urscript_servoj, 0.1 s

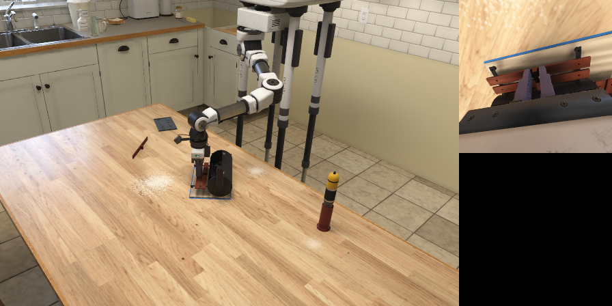R joints -67 77 94 77 101 83 31, 767 271 53, 0 0 -100, -68 -73 0, 15. Torso joints 685. Base. Camera 1571 1298 891, -60 -63 -50, -74 67 4
servoj([-1.1650, 1.3522, 1.6433, 1.3483, 1.7699, 1.4557, 0.5456])
rq_move(220)
set_torso([0.685])
set_base([0.000, 0.000, 0.0000])

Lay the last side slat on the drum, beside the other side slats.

servoj([-1.1669, 1.3591, 1.6391, 1.3541, 1.7646, 1.4621, 0.5432])
